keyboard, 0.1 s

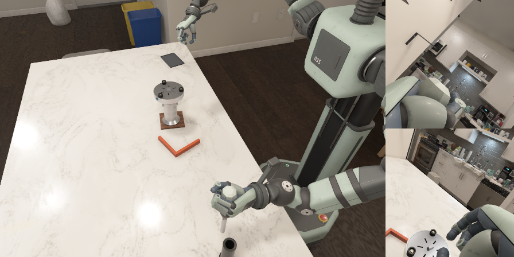R -21 511 1003, 12 89 -43, -80 -17 -58, 6, tips 15 26 90, 15 53 92, 5 36 62, -8 34 55. L 31 528 338, -92 -19 34, 31 18 94, 0, tips 31 -53 87, 17 -31 65, 5 -27 62, -7 -23 59. Base. Camera 1613, 0 70 71, 100 1 0

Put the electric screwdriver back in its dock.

R> x1 B -1 8 0.0
